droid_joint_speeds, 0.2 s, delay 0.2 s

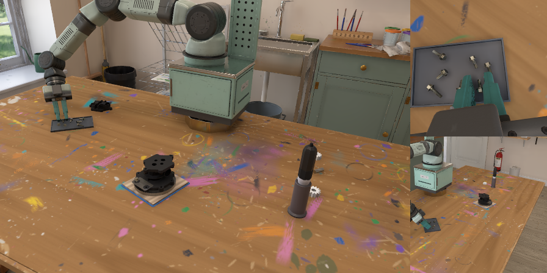R joints 86 80 29 66 2 59 -126, 282 -485 23, 39 47 -79, 77 -64 0, 17. Camera 1057 463 545, -80 -37 -47, -43 90 3

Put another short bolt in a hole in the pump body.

[0.00, -0.03, 0.01, 0.04, 0.00, -0.01, 0.01, 1.00]
